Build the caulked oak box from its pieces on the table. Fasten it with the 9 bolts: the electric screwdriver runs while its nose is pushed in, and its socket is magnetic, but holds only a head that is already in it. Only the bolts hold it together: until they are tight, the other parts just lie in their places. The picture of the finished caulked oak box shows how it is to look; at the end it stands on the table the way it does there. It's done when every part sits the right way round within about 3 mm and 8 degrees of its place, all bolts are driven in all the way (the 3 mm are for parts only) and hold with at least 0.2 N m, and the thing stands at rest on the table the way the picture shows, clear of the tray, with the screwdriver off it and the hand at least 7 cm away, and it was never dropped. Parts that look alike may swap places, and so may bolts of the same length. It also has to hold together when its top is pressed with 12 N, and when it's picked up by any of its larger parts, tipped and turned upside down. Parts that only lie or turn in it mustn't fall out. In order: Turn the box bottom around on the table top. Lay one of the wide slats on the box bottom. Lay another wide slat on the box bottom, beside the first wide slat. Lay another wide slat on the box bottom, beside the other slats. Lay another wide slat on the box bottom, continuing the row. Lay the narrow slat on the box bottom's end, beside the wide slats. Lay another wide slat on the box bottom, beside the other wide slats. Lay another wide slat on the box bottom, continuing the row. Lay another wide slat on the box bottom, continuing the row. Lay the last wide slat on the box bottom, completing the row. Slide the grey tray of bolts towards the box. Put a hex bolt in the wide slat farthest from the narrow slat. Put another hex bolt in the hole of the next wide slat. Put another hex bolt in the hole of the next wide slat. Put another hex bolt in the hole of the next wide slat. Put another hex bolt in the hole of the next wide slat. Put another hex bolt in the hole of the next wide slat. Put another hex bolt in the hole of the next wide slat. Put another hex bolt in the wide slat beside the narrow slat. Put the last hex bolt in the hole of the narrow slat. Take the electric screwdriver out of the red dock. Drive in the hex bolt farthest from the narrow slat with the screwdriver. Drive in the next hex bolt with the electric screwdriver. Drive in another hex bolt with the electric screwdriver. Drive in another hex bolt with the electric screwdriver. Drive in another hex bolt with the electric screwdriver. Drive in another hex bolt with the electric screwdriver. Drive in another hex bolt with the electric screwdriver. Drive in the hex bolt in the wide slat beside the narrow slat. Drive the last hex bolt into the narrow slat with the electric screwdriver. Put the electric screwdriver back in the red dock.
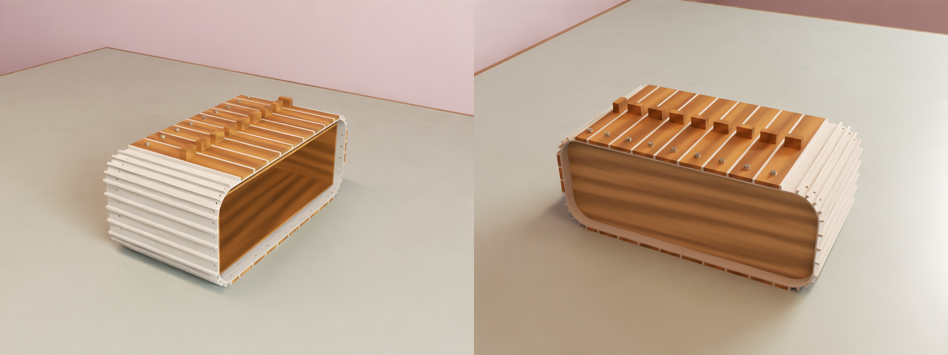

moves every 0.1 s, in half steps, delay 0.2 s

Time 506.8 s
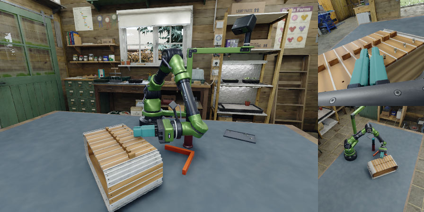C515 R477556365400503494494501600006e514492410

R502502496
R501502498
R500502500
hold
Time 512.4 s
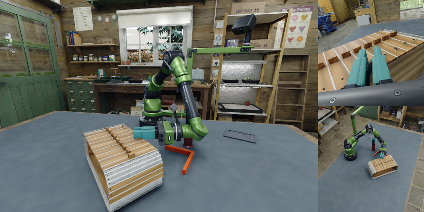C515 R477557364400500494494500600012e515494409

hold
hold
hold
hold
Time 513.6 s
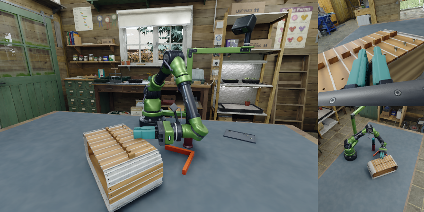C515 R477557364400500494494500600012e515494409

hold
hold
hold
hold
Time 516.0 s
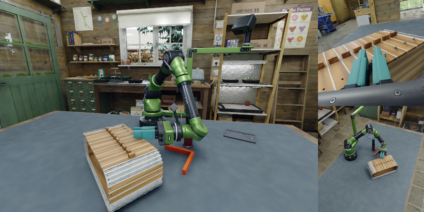C515 R477557364400500494494500600012e515493409

R539482502501498476500
R558488505502496465500e478462525
R575498507503496459500
R588508512504496457512
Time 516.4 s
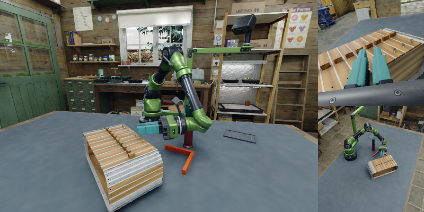C515 R484553365401514492492500600012e512486414

R597514516504496462500
R600518520504496466500
R602520521505496469500
R600520524504496471500e510506498
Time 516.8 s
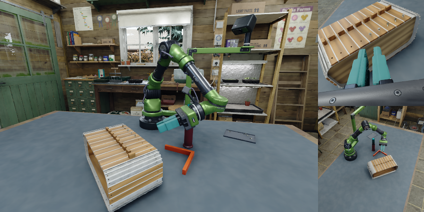C515 R504555368411543490489500599013e513483418

R594518528503496472500
R593518529504496475500
R597522534505494478500
R598526537504494479500
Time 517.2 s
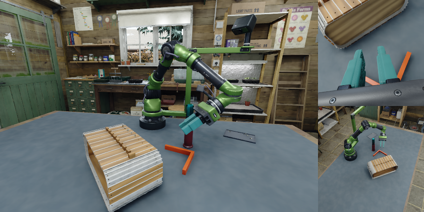C515 R526559374423562489485500599024e516484418

R594526539504496479500
R592526540504496479500e525520495
R592524540504496479500
R593522543504496479500
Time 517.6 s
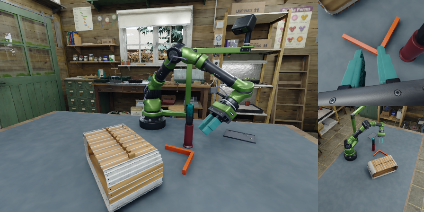C515 R548564382434574488482500598024e523488417

R590522544503494481500
R588524543503494481500
R590526544505494482500e536532500
R592526545505494482500
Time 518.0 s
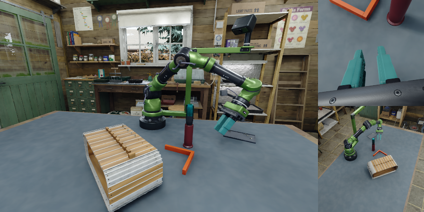C515 R568570392446583488478500597024e531494418

R592526545505494482500
R590524544506492480500
R592526545506492480500
R592528545506490480500
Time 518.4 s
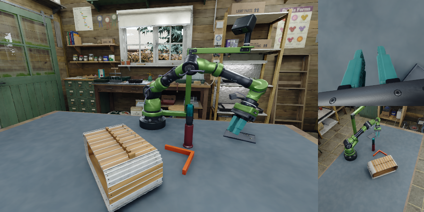C515 R589575402458590489473500596024e540502420

R587530545506488480500e536548509
R577530539506488480500
R557530529505490482500
R541524521506490485500
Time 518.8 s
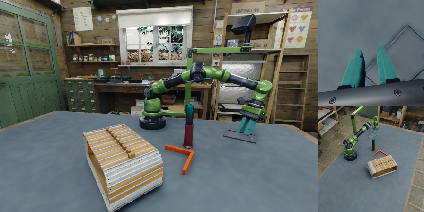C515 R608582412472596491466499594024e549512424

R526516511505494491500
R513508505501496494500
hold
R500500500501500498500
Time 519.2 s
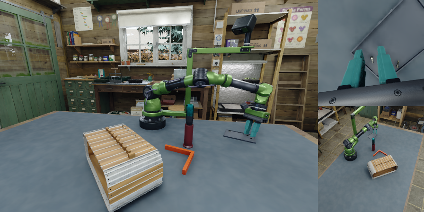C515 R616586416481598492460500592024e551515424

R500500500
hold
hold
hold
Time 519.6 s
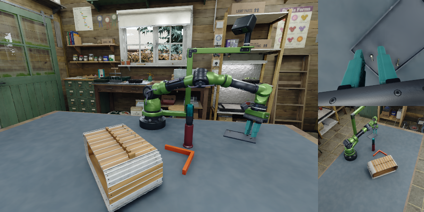C515 R616586416483598493460500592024e550515424

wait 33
R500500500500500500489
R498500499
R499502497
R499504497500498500500
R497506496
R496506495500498500500
R496508498500498500500e497508492
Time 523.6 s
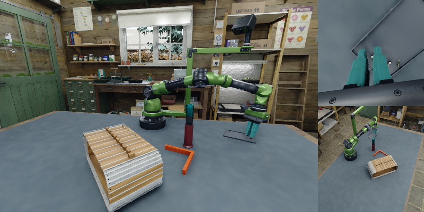C515 R616587416483598492459500591013e550515423

R498508499
R498510499
R498510499
R498512499
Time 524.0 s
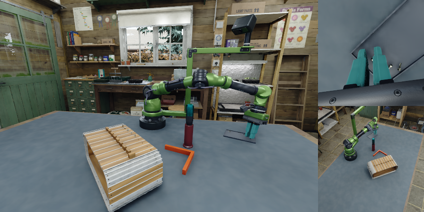C515 R616589415483598492458500591013e549516422

R500510500
hold
R500502500
R500502500500498500487
